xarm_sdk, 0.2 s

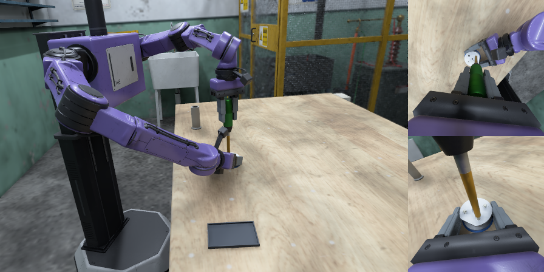R 542 -113 20, 21 88 -43, 97 -23 0, 65. L 542 -133 180, 0 0 -100, -80 -60 0, 30. Camera 683 -969 469, -24 89 -38, 97 24 -5
right.set_servo_cartesian([542.4, -113.3, 20.1, 179.6, -64.8, 76.9])
right.set_gripper_position(591)
left.set_servo_cartesian([542.3, -133.1, 179.9, -179.9, 0.2, -53.4])
left.set_gripper_position(272)

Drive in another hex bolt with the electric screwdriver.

right.set_servo_cartesian([541.7, -113.0, 20.0, 179.8, -64.8, 76.9])
right.set_gripper_position(544)
left.set_servo_cartesian([542.1, -134.2, 178.7, -179.9, 0.1, -53.3])
left.set_gripper_position(0)
